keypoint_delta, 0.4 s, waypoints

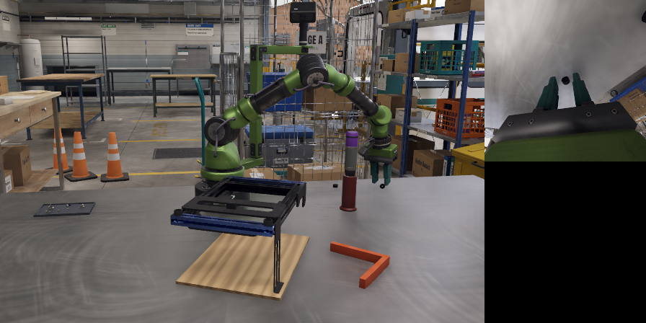R 456 397 1468, 14 97 18, -77 0 63, 30. Camera 431, 0 22 97, 100 0 0

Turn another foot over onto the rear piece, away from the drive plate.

R488499516498500466533500493
